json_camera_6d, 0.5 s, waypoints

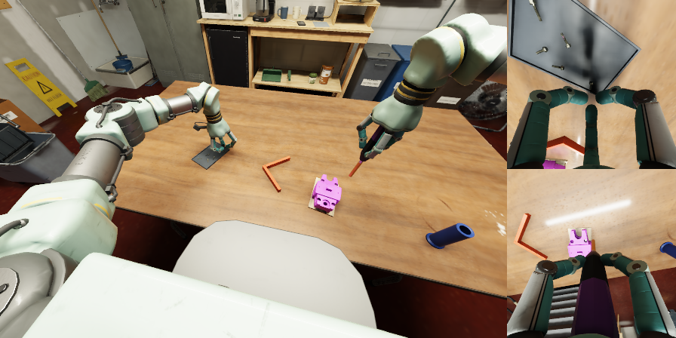R 328 -58 478, -1 62 79, 55 66 -51, 26, tips 0 -18 146, 19 12 147, -19 12 146. L -129 -95 758, 12 63 77, -40 -68 62, 13, tips 0 15 133, 12 -7 132, -12 -7 132. Base. Camera 559, 0 -63 -78
{"right": {"position": [0.328, -0.058, 0.478], "rotation": [0.836, -0.426, 0.347, 0.549, 0.662, -0.511], "gripper": 0.026, "thumb": [0.000, -0.018, 0.146], "index": [0.019, 0.012, 0.147], "middle": [-0.019, 0.012, 0.146]}, "left": {"position": [-0.129, -0.095, 0.758], "rotation": [-0.909, 0.381, -0.168, -0.398, -0.675, 0.621], "gripper": 0.013, "thumb": [0.000, 0.015, 0.133], "index": [0.012, -0.007, 0.132], "middle": [-0.012, -0.007, 0.132]}, "base": [0.000, 0.000, 0.000]}

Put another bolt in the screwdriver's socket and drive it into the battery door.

{"right": {"position": [0.328, -0.059, 0.477], "rotation": [0.836, -0.425, 0.347, 0.549, 0.662, -0.511], "gripper": 0.011, "thumb": [0.003, 0.003, 0.134], "index": [-0.019, -0.006, 0.117], "middle": [0.016, -0.003, 0.122]}, "left": {"position": [-0.128, -0.090, 0.763], "rotation": [-0.923, 0.354, -0.147, -0.364, -0.686, 0.631], "gripper": 0.016, "thumb": [0.000, 0.016, 0.133], "index": [0.014, -0.008, 0.133], "middle": [-0.013, -0.008, 0.133]}, "base": [0.000, 0.000, 0.000]}
